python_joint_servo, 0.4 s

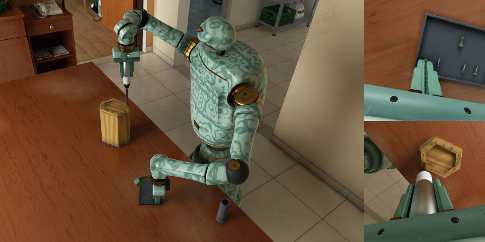R joints 127 34 -93 99 -108 122 -57, 466 -147 372, 0 0 -100, 99 -17 0, 31. L joints 71 54 -83 100 -137 91 0, 472 290 15, 0 0 -100, -35 -94 0, 2. Torso joints 281. Base. Camera 835 1080 1133, -38 -69 -62, -90 42 9
right.servo_j([2.222, 0.601, -1.626, 1.720, -1.882, 2.134, -0.996])
right.gripper.move(0.031)
left.servo_j([1.231, 0.938, -1.452, 1.741, -2.391, 1.589, -0.005])
left.gripper.move(0.002)
torso.move(0.281)
base.move(0.000, 0.000, 0.000)

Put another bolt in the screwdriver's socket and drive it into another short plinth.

right.servo_j([2.218, 0.609, -1.628, 1.727, -1.884, 2.131, -0.996])
right.gripper.move(0.000)
left.servo_j([1.231, 0.937, -1.452, 1.739, -2.391, 1.589, -0.005])
left.gripper.move(0.005)
